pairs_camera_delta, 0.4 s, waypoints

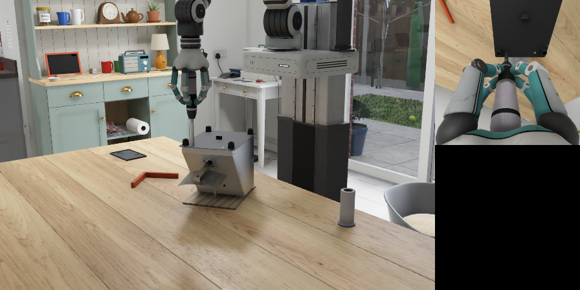R -75 -132 1520, 1 97 24, 27 23 -94, 24, tips 0 -24 146, 20 -6 146, 10 15 145, -11 15 146, -21 -5 146. Base. Camera 571, -2 -97 -24

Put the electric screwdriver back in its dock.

position x=+0 y=+1 z=+0 grip=-15 thumb thumb_x=-2 thumb_y=+24 thumb_z=-14 index index_x=-26 index_y=-2 index_z=-15 middle middle_x=-6 middle_y=-10 middle_z=-6 ring ring_x=+6 ring_y=-15 ring_z=-8 little little_x=+34 little_y=-4 little_z=-21 | base forward=+0 left=+0 turn_left=+0.0
